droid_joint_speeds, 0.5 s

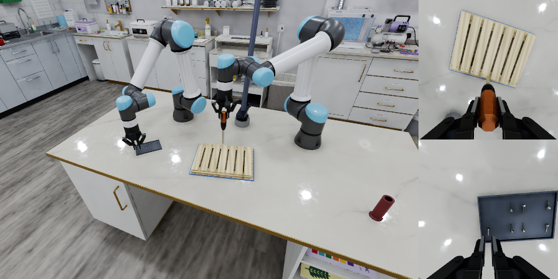R joints -24 9 129 138 90 -64, 511 -472 51, 0 0 -100, -64 77 0, 10. L joints 46 2 106 108 90 -104, 301 -28 232, 1 -1 -100, 50 -87 2, 29. Camera 1223 292 805, -73 -32 -60, -39 92 -3

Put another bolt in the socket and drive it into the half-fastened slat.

[0.01, 0.06, 0.03, 0.09, 0.00, -0.12, 0.88, 0.00, 0.00, 0.02, 0.02, 0.00, 0.00, 0.88]
